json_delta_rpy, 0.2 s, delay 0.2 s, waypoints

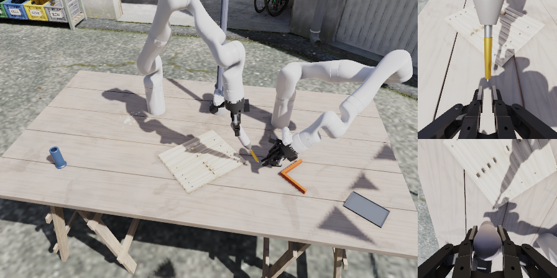R 399 125 228, 5 15 -99, -99 -11 -6, 35. L 401 262 64, 0 -67 -74, -100 0 0, 14. Camera 1323 159 1017, -72 -12 -68, -16 99 0

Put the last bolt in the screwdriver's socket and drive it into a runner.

{"right": {"position": {"x": -0.2, "y": 0.0, "z": 0.0}, "rotation": {"roll": 0.2, "pitch": 0.0, "yaw": 0.0}, "grip": 0.30}, "left": {"position": {"x": -1.2, "y": 6.7, "z": -2.6}, "rotation": {"roll": 0.5, "pitch": 0.6, "yaw": 0.1}}}
